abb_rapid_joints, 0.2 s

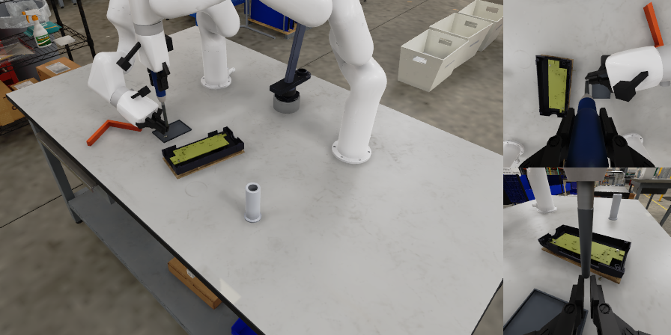R joints 0 31 -4 122 66 80 -155, 459 -148 69, -24 90 -36, 97 25 0, 8. L joints 37 27 16 79 -7 75 49, 452 -125 243, -1 0 -100, -8 -100 0, 34. Camera 1011 800 818, -54 -52 -66, -70 72 0
T_ROB_R: MoveAbsJ [0.1,30.9,-3.8,122.1,65.6,80.3,-154.7], vmax, fine, tool0;
T_ROB_R: g_MoveTo 8.0;
T_ROB_L: MoveAbsJ [37.0,27.0,16.2,79.2,-6.9,75.3,48.5], vmax, fine, tool0;
T_ROB_L: g_MoveTo 33.7;

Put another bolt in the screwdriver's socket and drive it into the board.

T_ROB_R: g_MoveTo 9.0;
T_ROB_L: MoveAbsJ [37.0,27.0,16.2,79.1,-6.9,75.5,48.5], vmax, fine, tool0;
T_ROB_L: g_MoveTo 0.0;
